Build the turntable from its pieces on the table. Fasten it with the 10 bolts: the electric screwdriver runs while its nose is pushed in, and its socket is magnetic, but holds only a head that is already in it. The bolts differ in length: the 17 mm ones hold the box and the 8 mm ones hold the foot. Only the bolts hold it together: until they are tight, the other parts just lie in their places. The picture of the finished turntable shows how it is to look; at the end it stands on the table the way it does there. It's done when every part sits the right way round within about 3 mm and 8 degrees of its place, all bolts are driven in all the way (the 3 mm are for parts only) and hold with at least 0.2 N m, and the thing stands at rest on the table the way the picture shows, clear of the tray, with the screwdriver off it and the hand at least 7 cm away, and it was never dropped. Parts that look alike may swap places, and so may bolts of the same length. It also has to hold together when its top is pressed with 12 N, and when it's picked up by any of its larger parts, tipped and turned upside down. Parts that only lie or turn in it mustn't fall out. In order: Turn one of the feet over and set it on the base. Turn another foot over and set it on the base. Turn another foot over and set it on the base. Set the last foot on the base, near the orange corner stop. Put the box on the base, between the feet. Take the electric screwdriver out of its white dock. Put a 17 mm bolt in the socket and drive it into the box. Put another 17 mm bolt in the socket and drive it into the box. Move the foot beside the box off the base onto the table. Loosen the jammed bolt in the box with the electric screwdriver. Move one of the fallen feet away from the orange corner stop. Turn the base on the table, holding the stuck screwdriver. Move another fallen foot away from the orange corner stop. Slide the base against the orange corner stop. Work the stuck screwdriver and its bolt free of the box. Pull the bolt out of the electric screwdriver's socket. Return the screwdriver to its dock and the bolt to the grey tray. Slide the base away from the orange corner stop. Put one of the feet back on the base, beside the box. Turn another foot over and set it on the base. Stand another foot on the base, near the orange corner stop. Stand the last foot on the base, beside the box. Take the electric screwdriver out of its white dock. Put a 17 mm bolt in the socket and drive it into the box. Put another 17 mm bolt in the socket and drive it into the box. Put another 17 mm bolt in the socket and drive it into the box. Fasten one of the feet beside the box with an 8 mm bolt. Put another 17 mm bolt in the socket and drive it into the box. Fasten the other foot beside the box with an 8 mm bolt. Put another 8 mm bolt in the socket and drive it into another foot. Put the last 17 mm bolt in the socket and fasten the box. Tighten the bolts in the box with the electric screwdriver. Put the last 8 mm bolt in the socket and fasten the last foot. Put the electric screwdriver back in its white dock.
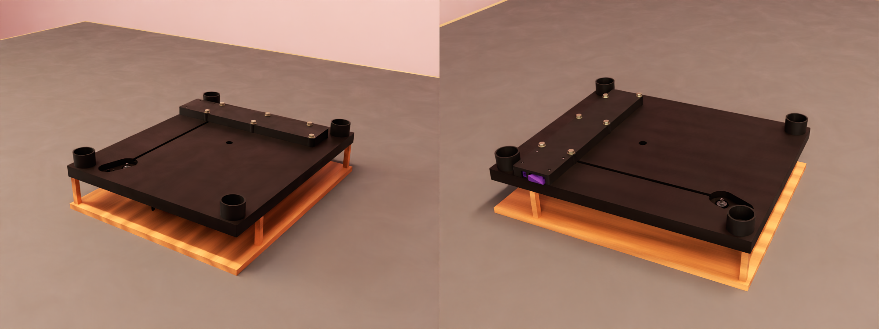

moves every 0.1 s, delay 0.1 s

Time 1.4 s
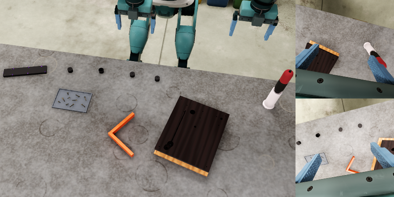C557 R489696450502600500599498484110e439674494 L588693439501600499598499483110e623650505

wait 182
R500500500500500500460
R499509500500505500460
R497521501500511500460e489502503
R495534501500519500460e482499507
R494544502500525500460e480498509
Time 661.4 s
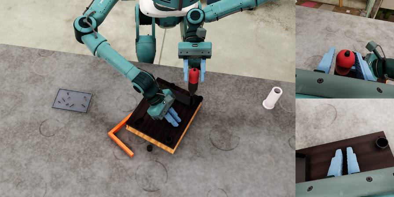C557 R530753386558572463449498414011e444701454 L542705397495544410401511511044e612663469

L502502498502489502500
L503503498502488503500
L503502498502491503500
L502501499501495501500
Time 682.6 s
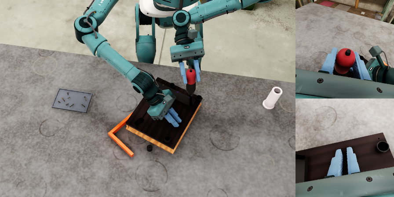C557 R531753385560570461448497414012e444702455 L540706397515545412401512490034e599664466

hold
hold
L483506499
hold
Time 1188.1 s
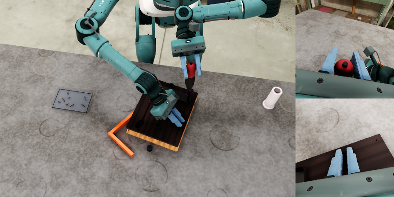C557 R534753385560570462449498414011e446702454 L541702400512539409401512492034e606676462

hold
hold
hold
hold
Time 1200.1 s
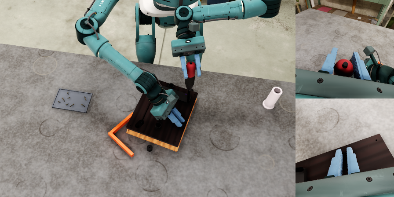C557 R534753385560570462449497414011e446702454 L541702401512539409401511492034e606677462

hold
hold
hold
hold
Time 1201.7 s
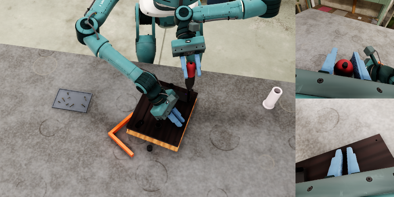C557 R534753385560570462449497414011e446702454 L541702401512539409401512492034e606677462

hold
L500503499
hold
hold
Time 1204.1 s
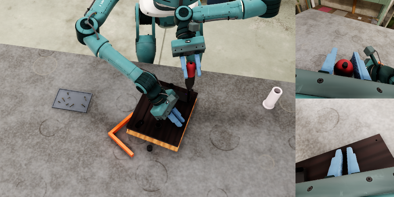C557 R534753385560570462449497414011e446702454 L541702401512539409401512492034e606677462

hold
hold
hold
L500503500
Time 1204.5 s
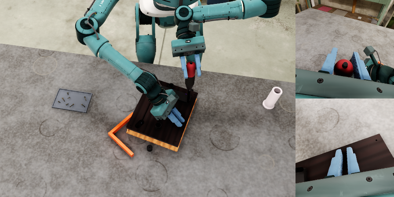C557 R534753385560570462449497414011e446702454 L541702401512539409401512492034e606677462

hold
hold
hold
hold
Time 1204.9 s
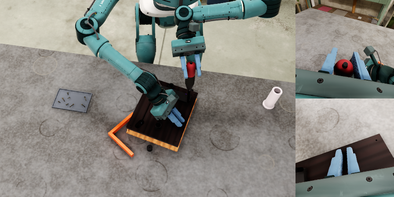C557 R534753385560570462449497414011e446702454 L541703401512539409401512492034e606677462

hold
hold
hold
hold
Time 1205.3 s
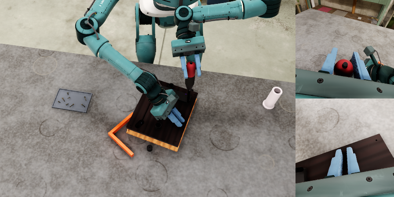C557 R534753385560570462449497414011e446702454 L541703401512540409401511492034e606677462

hold
hold
hold
hold
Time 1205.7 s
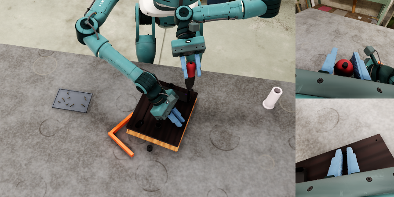C557 R534753385560570462449497414011e446702454 L541703401512540409401511492034e606677462

hold
L500503499502500500524
hold
hold
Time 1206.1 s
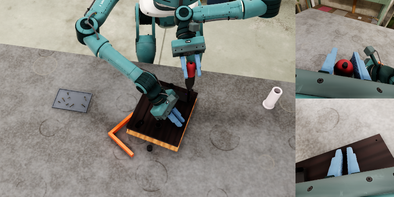C557 R534753385560570462449497414011e446702454 L541703401512540409401512492036e606677462

L500500499
hold
hold
hold
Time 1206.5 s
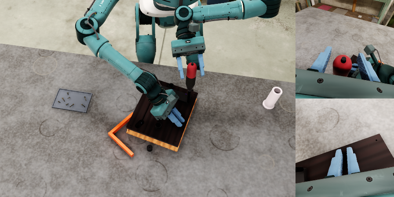C557 R534753385560570462449497414011e446702454 L541703401512541410401512492058e606677462

hold
hold
hold
L500499503
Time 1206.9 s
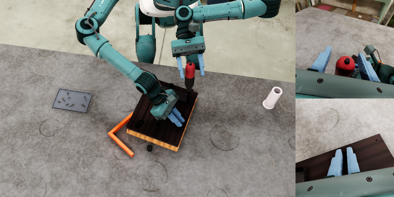C557 R534753385560570462449497414011e446702454 L541703401512541410401512492058e606677462

L499496511
L498493518
L497492520
L496491520e496487503
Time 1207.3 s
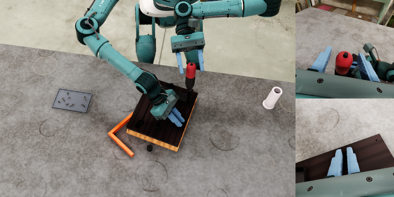C557 R534753385560570462449497414011e446702454 L540701406512541409401512492058e606675463

L496490520e495479506
L496492520
L496492520e495483505
L497492519e494478508
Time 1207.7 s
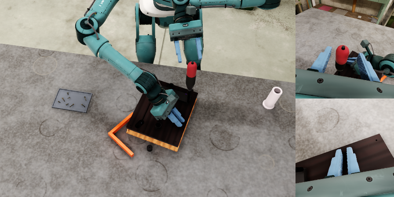C557 R534753385560570462449497414011e446702454 L538696416512541409401512492058e604667465

L497493519e495480508
L498496514
hold
hold
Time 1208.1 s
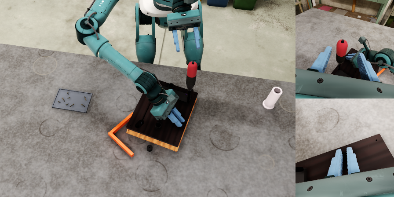C557 R534753385560570462449497414011e446702454 L537693424512541409401512492058e603661467

hold
hold
hold
hold
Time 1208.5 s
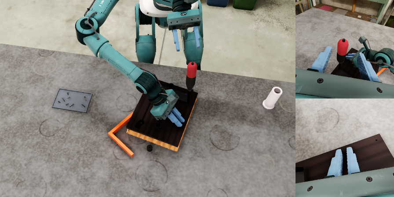C557 R534753385560570462449497414011e446702454 L537693423512541409401512492058e603661467

L500500499
hold
hold
hold
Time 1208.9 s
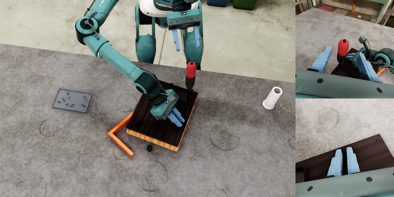C557 R534753385560570462449497414011e446702454 L537693423512541409401512492058e603661467

hold
hold
hold
hold
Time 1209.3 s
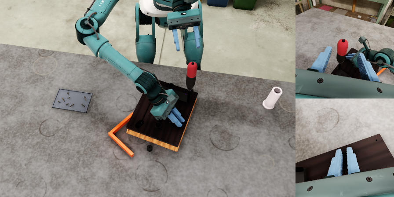C557 R534753385560570462449497414011e446702454 L537693423512541409401512492058e603661467

hold
hold
hold
hold
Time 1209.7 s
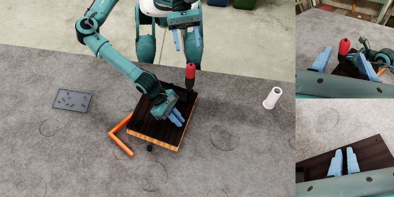C557 R534753385560570462449497414011e446702454 L537693423512541409401512492058e603661467

hold
hold
hold
hold
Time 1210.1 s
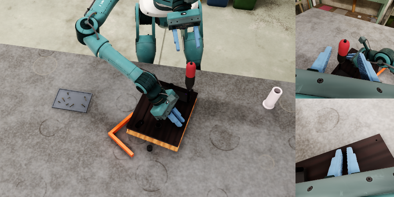C557 R534753385560570462449497414011e446702454 L537693423512541409401512492058e603661467

hold
hold
hold
hold
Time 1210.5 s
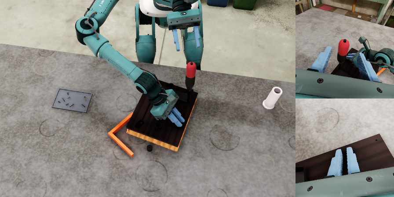C557 R534753385560570462449497414011e446702454 L537693423512541409401512492058e603661467

hold
hold
hold
hold
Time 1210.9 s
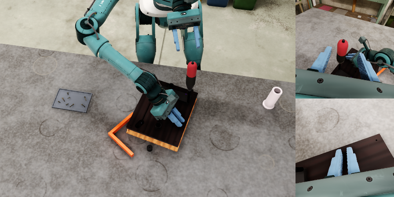C557 R534753385560570462449497414011e446702454 L537693423512541409401512492058e603661467

hold
hold
hold
hold
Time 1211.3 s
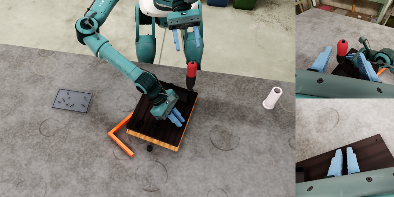C557 R534753385560570462449497414011e446702454 L537693423512541409401512492058e603661467

hold
hold
hold
hold
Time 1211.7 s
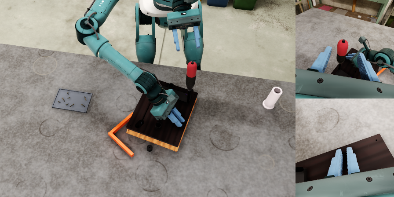C557 R534753385560570462449497414011e446702454 L537693423512541409401512492058e603661467

hold
hold
hold
hold
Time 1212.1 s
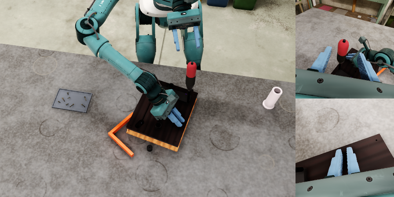C557 R534753385560570462449497414011e446702454 L537693423512541409401512492058e603661467

hold
hold
hold
hold
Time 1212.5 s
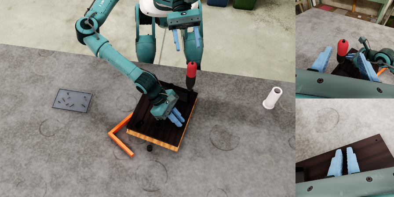C557 R534753385560570462449497414011e446702454 L537693423512541409401512492058e603661467

hold
hold
hold
hold
